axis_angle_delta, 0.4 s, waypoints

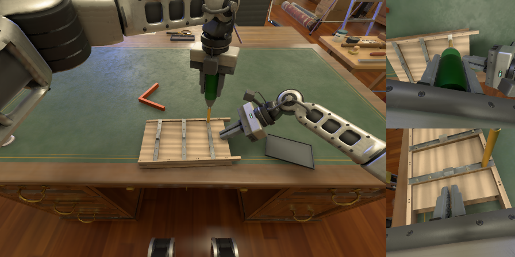R 442 -103 44, -3 77 -64, 100 4 1, 5. L 506 -54 176, 1 -1 -100, -31 -95 0, 37. Base. Head 0 50. Camera 117 0 464, 64 0 -77, 0 -100 0

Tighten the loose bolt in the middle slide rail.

right position: -0.1 0.0 -0.3; rotation: -0.98 0.15 0.14 0.4; gripper: 0.8
left position: 0.0 0.1 1.3; rotation: 0.79 0.61 -0.07 0.4; gripper: 0.0
base: 0.0 0.0 0.0
head: 0.1 0.0
